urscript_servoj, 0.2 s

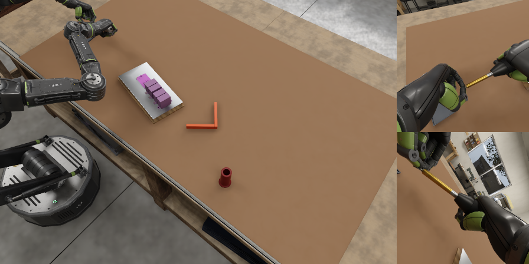R joints 70 30 -73 102 15 -79 52, 616 -116 883, 43 -25 -87, 90 21 38, 0, tips 35 63 103, 20 36 70, 5 35 70, -9 31 64, -22 31 61. L joints 80 27 -72 78 78 -66 57, 590 33 884, -26 -48 -84, -96 7 25, 0, tips 17 -40 106, 19 -51 108, 7 -45 62, -10 -43 56, -22 -42 51. Torso joints 307. Base. Camera -36 -1171 1863, 42 35 -84, 64 -77 0
servoj([1.2294, 0.5307, -1.2798, 1.7750, 0.2664, -1.3798, 0.9059]) # right
rq_move(255) # right
set_thumb([0.035, 0.063, 0.103]) # right
set_index([0.020, 0.036, 0.070]) # right
set_middle([0.005, 0.035, 0.070]) # right
set_ring([-0.009, 0.031, 0.064]) # right
set_little([-0.022, 0.031, 0.061]) # right
servoj([1.3897, 0.4748, -1.2545, 1.3536, 1.3659, -1.1573, 0.9948]) # left
rq_move(255) # left
set_thumb([0.017, -0.040, 0.106]) # left
set_index([0.019, -0.051, 0.108]) # left
set_middle([0.007, -0.045, 0.062]) # left
set_ring([-0.010, -0.043, 0.056]) # left
set_little([-0.022, -0.042, 0.051]) # left
set_torso([0.307])
set_base([0.000, 0.000, 0.0000])

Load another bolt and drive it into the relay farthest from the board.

servoj([1.2277, 0.5230, -1.2797, 1.7726, 0.2652, -1.3825, 0.9078]) # right
set_thumb([0.034, 0.066, 0.102]) # right
set_index([0.021, 0.044, 0.056]) # right
set_middle([0.005, 0.043, 0.057]) # right
set_ring([-0.010, 0.042, 0.055]) # right
set_little([-0.021, 0.040, 0.051]) # right
set_thumb([0.020, -0.056, 0.095]) # left
set_index([0.022, -0.038, 0.099]) # left
set_middle([0.007, -0.044, 0.063]) # left
set_ring([-0.010, -0.043, 0.055]) # left
set_base([0.000, 0.000, -0.0001])
